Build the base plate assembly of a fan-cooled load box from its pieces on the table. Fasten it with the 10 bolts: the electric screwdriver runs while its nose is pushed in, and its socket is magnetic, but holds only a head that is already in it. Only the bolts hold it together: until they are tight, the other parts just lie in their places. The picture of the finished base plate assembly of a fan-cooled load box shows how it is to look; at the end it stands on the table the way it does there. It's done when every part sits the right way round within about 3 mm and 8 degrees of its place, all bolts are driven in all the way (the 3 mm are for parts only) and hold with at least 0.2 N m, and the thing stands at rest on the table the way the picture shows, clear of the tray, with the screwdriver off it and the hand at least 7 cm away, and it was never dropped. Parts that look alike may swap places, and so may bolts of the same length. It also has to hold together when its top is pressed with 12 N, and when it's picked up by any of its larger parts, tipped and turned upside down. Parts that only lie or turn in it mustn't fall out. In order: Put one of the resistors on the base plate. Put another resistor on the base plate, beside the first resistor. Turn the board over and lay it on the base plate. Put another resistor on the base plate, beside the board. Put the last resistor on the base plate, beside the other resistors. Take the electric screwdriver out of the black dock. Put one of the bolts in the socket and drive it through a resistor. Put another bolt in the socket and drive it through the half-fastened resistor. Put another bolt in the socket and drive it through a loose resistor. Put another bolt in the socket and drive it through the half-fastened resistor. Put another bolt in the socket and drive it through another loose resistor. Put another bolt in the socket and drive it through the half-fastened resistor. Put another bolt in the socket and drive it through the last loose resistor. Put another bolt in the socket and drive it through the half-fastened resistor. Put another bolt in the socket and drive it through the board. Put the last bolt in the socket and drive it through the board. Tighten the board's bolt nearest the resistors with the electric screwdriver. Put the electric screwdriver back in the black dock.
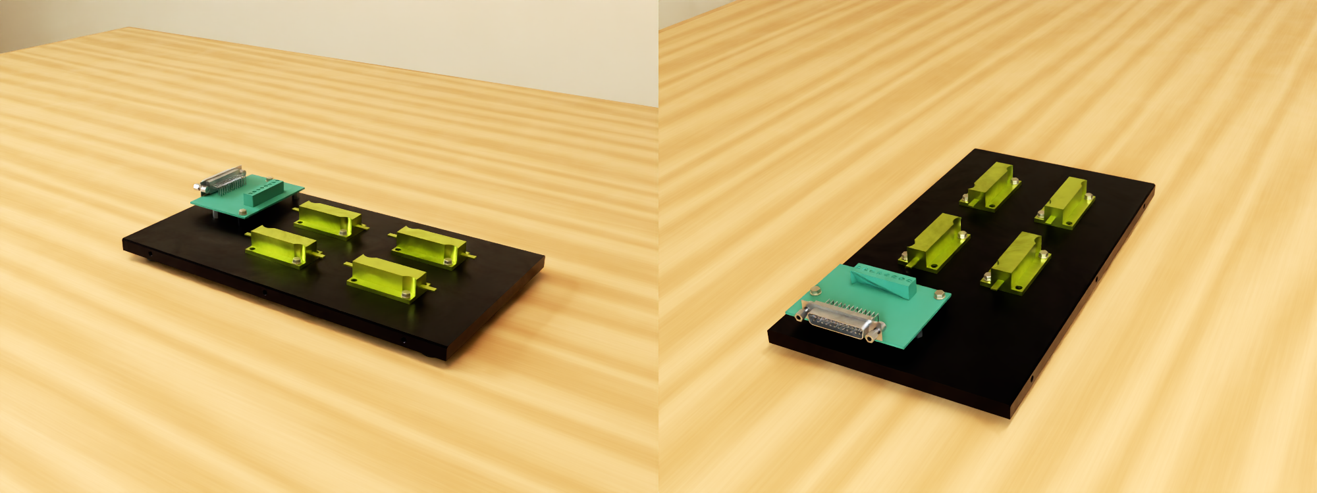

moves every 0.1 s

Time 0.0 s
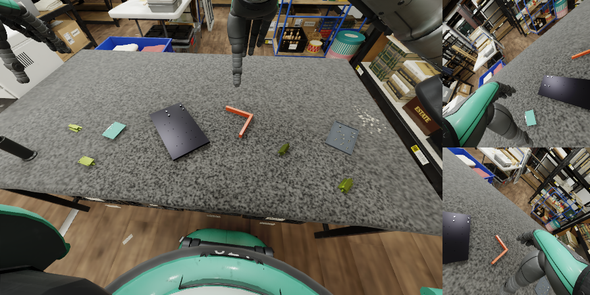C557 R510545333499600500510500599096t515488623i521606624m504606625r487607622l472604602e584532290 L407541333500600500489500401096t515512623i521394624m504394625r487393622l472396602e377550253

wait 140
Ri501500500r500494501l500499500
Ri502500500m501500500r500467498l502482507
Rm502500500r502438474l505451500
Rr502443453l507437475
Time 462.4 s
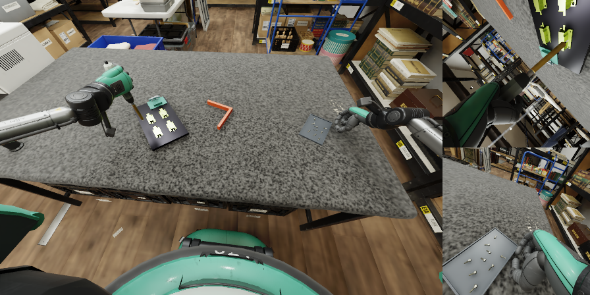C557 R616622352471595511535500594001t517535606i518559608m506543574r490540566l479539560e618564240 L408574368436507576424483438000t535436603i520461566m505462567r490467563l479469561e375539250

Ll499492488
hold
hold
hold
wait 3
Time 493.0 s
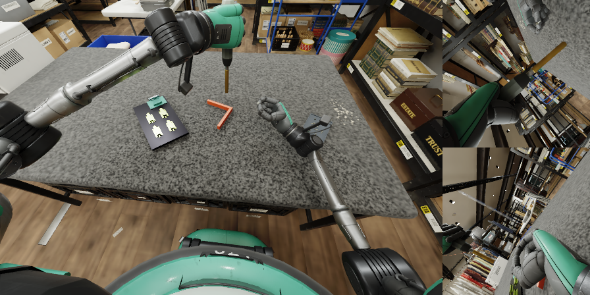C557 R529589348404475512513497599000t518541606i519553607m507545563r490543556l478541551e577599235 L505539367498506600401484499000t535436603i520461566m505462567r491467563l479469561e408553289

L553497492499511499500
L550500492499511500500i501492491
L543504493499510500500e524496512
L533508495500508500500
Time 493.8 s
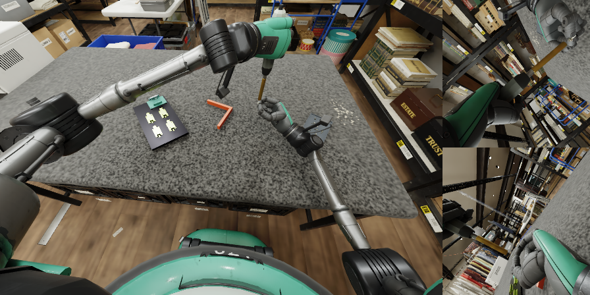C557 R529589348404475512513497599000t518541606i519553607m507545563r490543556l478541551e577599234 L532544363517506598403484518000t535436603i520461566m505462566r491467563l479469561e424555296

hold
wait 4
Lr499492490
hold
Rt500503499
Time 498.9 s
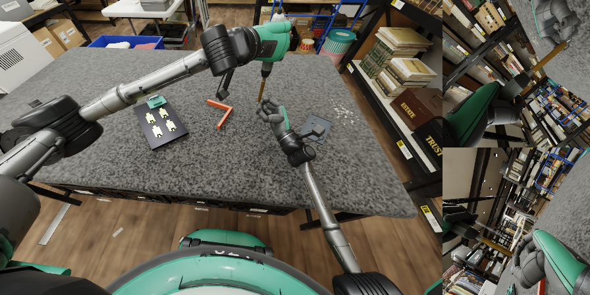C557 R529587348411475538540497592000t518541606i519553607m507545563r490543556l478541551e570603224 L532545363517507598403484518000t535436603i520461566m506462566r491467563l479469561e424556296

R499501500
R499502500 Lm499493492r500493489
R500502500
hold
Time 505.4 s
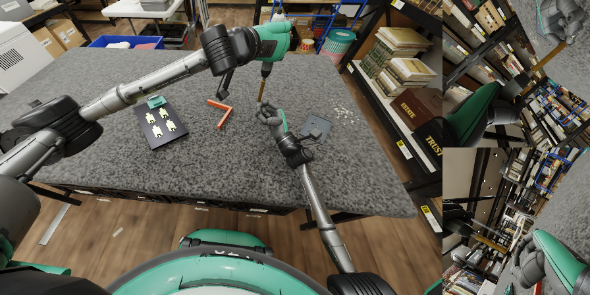C557 R529591348411475538540497592000t519541606i519553607m507545563r490543556l478541551e567603224 L532545363517507598403484518000t535436603i520461566m505462566r491467563l479469561e424556296

R500496500
R500492500
R500491500
R499493499
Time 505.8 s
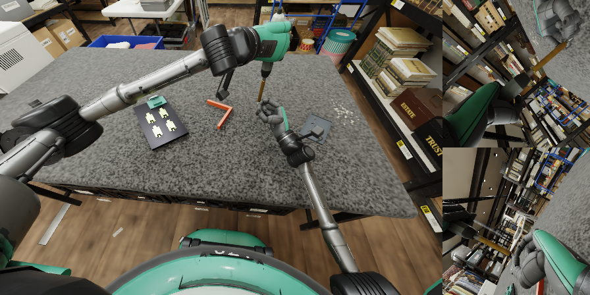C557 R529588348411475538540497592000t519541606i519553607m507545563r490543556l478541551e569603224 L532545363517507598403484518000t535436603i520461566m505462566r491467563l479469561e424556296

R499495499
R500497499 Li501493490
R501498499
hold
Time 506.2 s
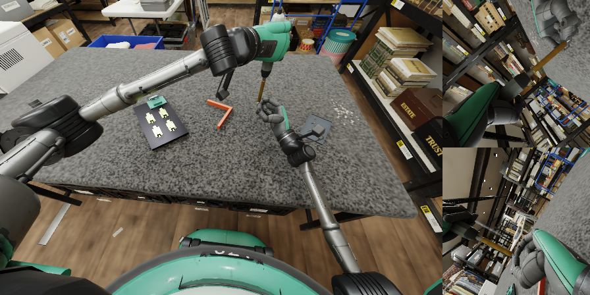C557 R529587348411475538540497592000t519541606i519553607m507545563r490543556l478541551e570603224 L532545363517507598403484518000t535436603i520461566m505462566r491467563l479469561e424556296

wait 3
Lm500493492
Li500492491
R499499500
R499498500
hold
hold
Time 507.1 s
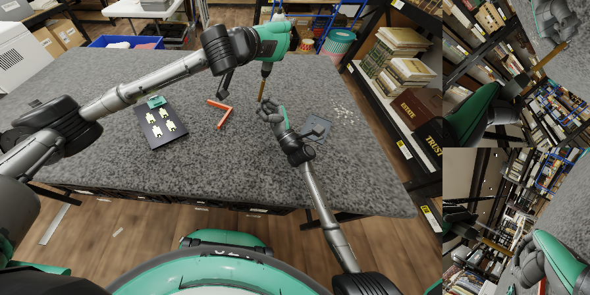C557 R529587348411475538540497592000t518541606i519553607m507545563r490543556l478541551e570603224 L532545363517507598403484518000t534436603i520461566m505462566r491467563l479469561e424556296

hold
hold
Lr499492490
Li501492491
Rt500504498i501497498
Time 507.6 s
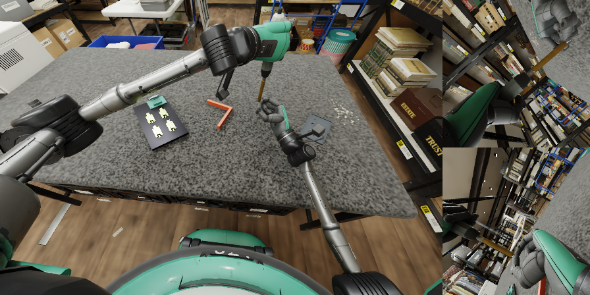C557 R529587348411475538540497592000t518540606i519553607m507545563r490543556l478541551e570603224 L532545363517507598403484518000t534436603i520461566m505462567r491467563l479469561e423556296

R500499500
R499499501
R498499500500499500500
R498499499500498500500
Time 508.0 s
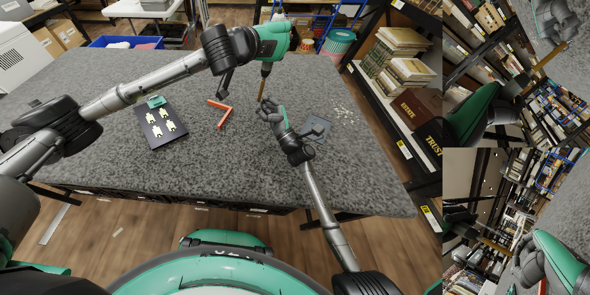C557 R528587348411475537539497592000t518541606i520553607m507545563r490543556l478541551e570603225 L532545363517507598403484518000t534436603i520461566m505462567r491467563l479469561e423556296

R500499498500498500500
R501499498500498500500 L500499499500500500500
R501499499500497500500i500496498
R501498500
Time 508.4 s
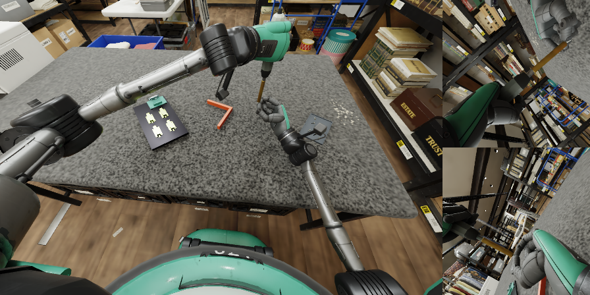C557 R528587348409475534536497593000t518541606i519554607m507545563r490543556l478541551e571602225 L532545363517507598403484518000t534436603i520461566m505462567r491467563l479469561e423555296

R501498501500497500500
R501499501
R501499501500497500500 L500500500
R500499500
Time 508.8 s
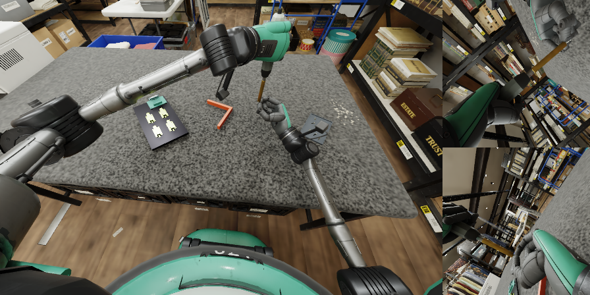C557 R529587348408475531532497595000t518541606i519553607m507545563r490543556l478541551e573602227 L532545363517507598403484518000t534436603i520461566m505462567r491467563l479469561e423556296

R499499500501497500500
Li502493491
R499499499500497500500
hold
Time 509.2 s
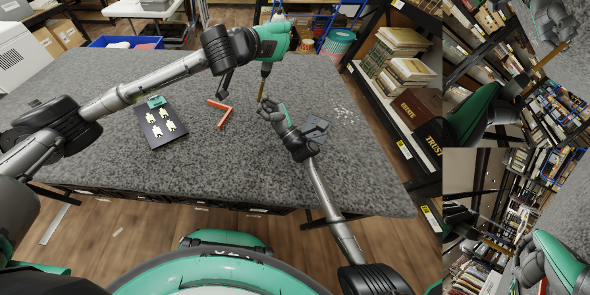C557 R528587348407475527529497596000t518541606i519554607m507545563r490543556l478541551e573602228 L532545363517507598403484518000t535436603i521461566m505462566r491467563l479469561e423556296

R500500498500497500500e507498502
R501500499
Li500492491
R500500500
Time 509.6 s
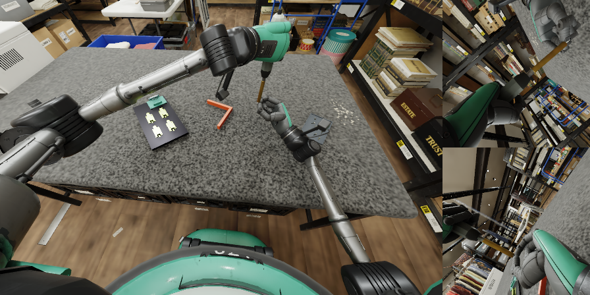C557 R529587348407474526527497596000t518541606i519554607m507545563r490543556l478541551e575601229 L532545363517507598403484518000t535436603i520461566m506462566r491467563l479469561e423556296

R499502500
hold
hold
Lr500493490
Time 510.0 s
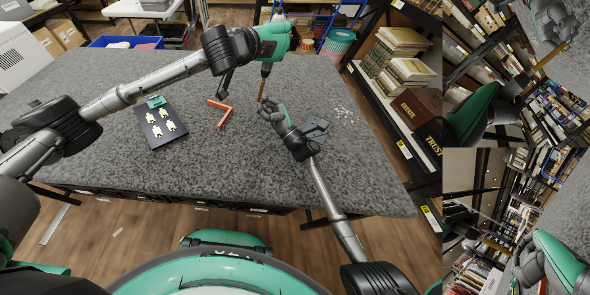C557 R528587348407474526527497596000t518541606i519554607m507545563r490543556l478541551e575601229 L532545363517506598403484518000t535436603i520461566m506462567r491467563l479469561e423556296

hold
hold
hold
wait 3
Ri501497498
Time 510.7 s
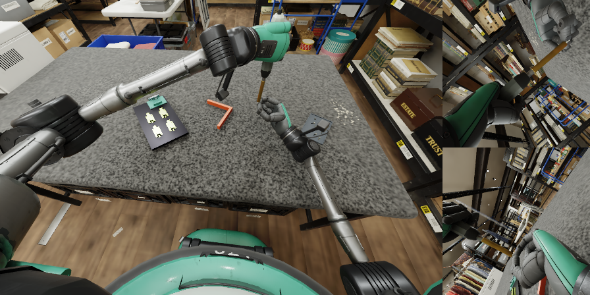C557 R528587348407474526527497596000t518541606i519554607m507545563r490543556l478541551e575601229 L532545363517506598403484518000t535436603i520461566m506462567r491467563l479469561e423556296

Lr499493490
hold
hold
Ri500496498
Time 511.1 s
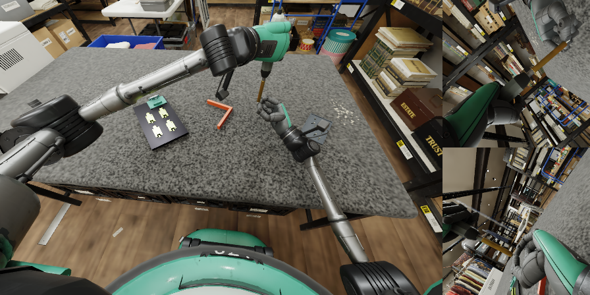C557 R528587348407475526527497596000t518541606i519554607m507545563r490543556l478541551e575601229 L532545363517506598403484518000t535436603i520461566m506462567r491467563l479469561e423556296

hold
hold
hold
hold
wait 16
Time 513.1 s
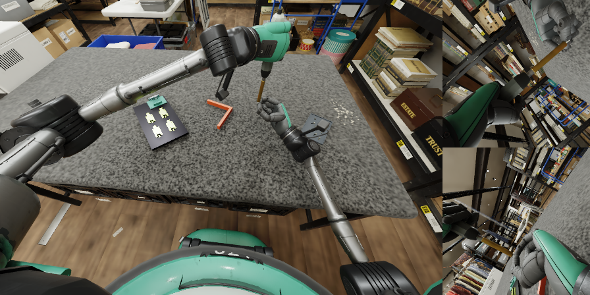C557 R528587348407474526527497596000t518541606i519554608m507545563r490543556l478541551e575601229 L532545363517506598403484518000t535436603i520461566m506462567r491467563l479469561e423556296

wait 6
Li501492491
hold
hold
hold
hold
Lr499493490
R501500500t500503498
Rt500501499i500499499
Rt500499500i500501500
hold
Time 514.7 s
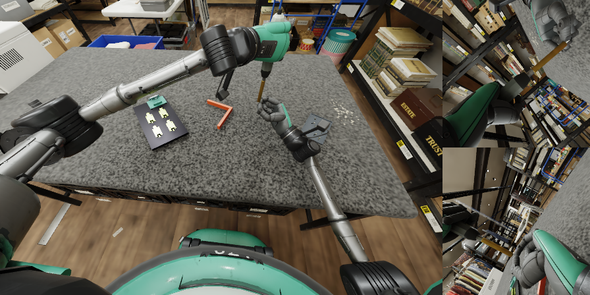C557 R529587348407474526527497596000t518541606i519554607m507545563r490543556l478541551e575601229 L532545363517506598403484518000t535436603i520461566m506462567r491467563l479469561e423556296

Rt500498500i500502500
Rt500497500i500502500m500500502r500499501l500499501
Rm500499506r500499504l500499504
Ri500501500l500499503
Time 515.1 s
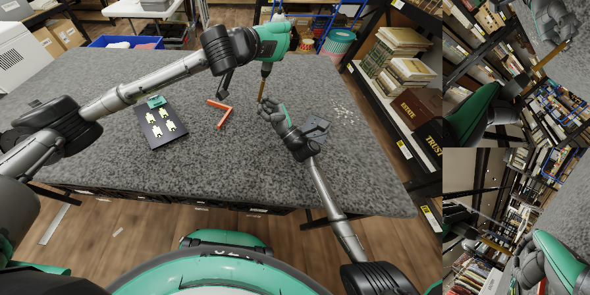C557 R529587348407474526527497596000t518538606i519556608m507544565r490542558l478540552e575601229 L532545363517506598403484518000t535436603i520461566m506462567r491467563l479469561e423556296

Rt499498500i499502500m500500506r500499507l501499506
R499500499t499497500i499503500m500500506
Rm500500502r500499505l501499504
R503500498m500500502l500500502 L498497500
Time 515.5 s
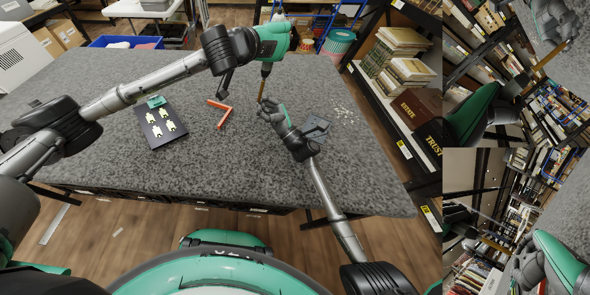C557 R528588348407474526527497596001t517536606i518559608m507544572r490541565l479539558e574601229 L532545363517506598403484518000t535436603i520461566m506462567r491467563l479469561e423556296

R508500498m499500502 L495495500
R515502496500499499500 L488493501r499493489
R521504495500499497500 L480492501
R527506494500498491500m500500501 L468492502499498500500
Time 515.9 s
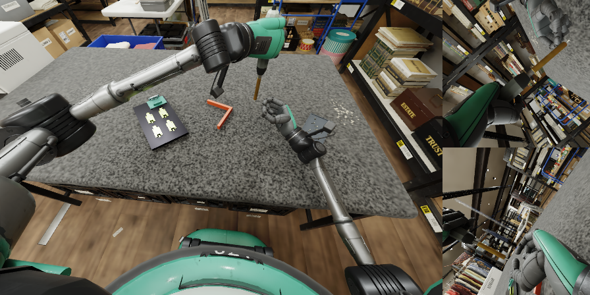C557 R534588346406476525526496596002t517535606i518560608m506543574r490540566l479539559e577600227 L527543364517506598403484518000t535436603i520461566m506462567r491467563l479469561e419554295

R530507494500497485500 L457493502499496500500
R530507495501495479500 L450497503499493500500
R527507497501494474500t500499500i500501500e545475505 L448501504500490500500
R524507498501493470500 L448506504500488500500
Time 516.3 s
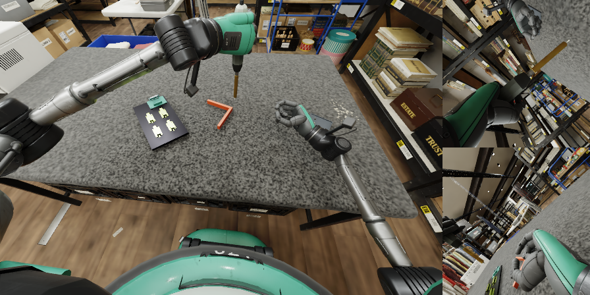C557 R545593344402502519519490598002t517535606i518560608m506543574r490540566l479539559e592594228 L509542365508507599402484509000t535436603i520461566m506462566r490467563l479469561e406553288

R523507499501493468500t500498500i500502500 L447507503500487500500
R521507499501493469500t500495501i499504500 L447509502499486500500
R519506498500494471500t500498500i499502500 L446509503500486500500l500492488
R518506498500494472500t500493501i499506500 L447510504500486500500m499493492
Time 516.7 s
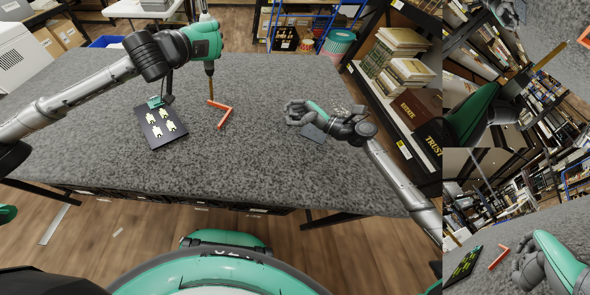C557 R554598344410542511504484599007t517531606i518563608m506543574r490540566l479539559e607582231 L487546366491506599402484492000t535436603i520461566m506462566r490467563l479469561e395554279

R518507498500494474500t500495500i500501500 L447510505500486500500r499493490
R516507499500496476500t499493501i499506500 L450512504499486500500
R514508499499498477500t500497500i500501500 L452514504499487500500
R514507499496502479500t499495500i499507500 L452517503500487500500m500493492l499492488
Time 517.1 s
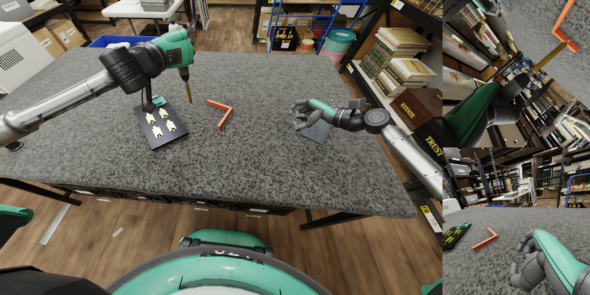C557 R561602343429570506493485599016t517525607i517568608m506543574r490540566l479539559e614573234 L466551368473507596405484474000t535436603i520461566m505462566r490467563l479468561e387553269

R516508498493507481500t500497500i500502500 L449518504500487500500
R517509497490514483500t499495500i499507500 L450519505499487500500
R518510497488520485500t498491503i498510503 L451519506499487500500
R520510498486525487500t498489508i498513509 L452520506500488500500
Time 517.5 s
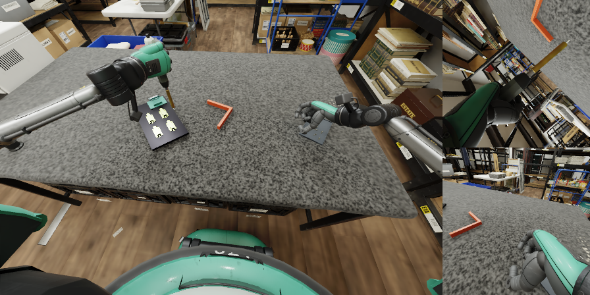C557 R569606342449586505508498600025t516519607i516575609m506543574r490540566l479539559e618566235 L445559369457506590411484458000t535436603i520461566m505462566r490467563l479469561e382551261

R521511498486527487500i499509508 L450523507500488500500e491492486
R521512497486528487500 L450524507500490500500r500492490
R519513496485528487500t499498502 L451523506500492500500
R519513497485528487500t500499501 L456522504499495500500
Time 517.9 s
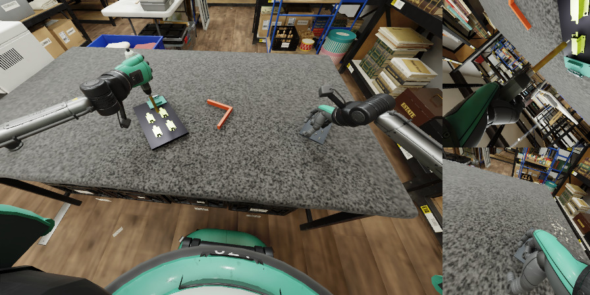C557 R578611341467594504545512588038t514510615i515584617m506543574r490540566l479539559e617567238 L425568372445506583417484446000t535436603i520461566m505462566r491467563l479469561e378547255

R518513498485527487500 L461521502499497499500m500493492
R518512500486525489500 L471519501
R516509501488521490500 L480516500
R512507501491516492500 L490512500
